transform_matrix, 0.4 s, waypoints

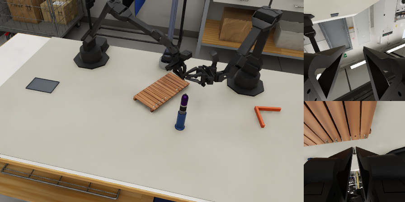R 185 117 71, 27 52 -81, -84 53 6, 6. L 333 134 196, 34 -94 1, 91 33 26, 36. Camera 1261 138 887, -72 -12 -69, -21 98 4
right matrix: -0.462 -0.844 0.272 0.185 -0.665 0.533 0.524 0.117 -0.587 0.061 -0.807 0.071; gripper: 0.006
left matrix: 0.244 0.908 0.340 0.333 0.083 0.330 -0.940 0.134 -0.966 0.257 0.005 0.196; gripper: 0.036

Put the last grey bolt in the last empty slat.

right matrix: -0.430 -0.860 0.276 0.183 -0.678 0.509 0.530 0.124 -0.597 0.041 -0.802 0.059; gripper: 0.001
left matrix: 0.245 0.908 0.339 0.333 0.082 0.329 -0.941 0.134 -0.966 0.258 0.007 0.196
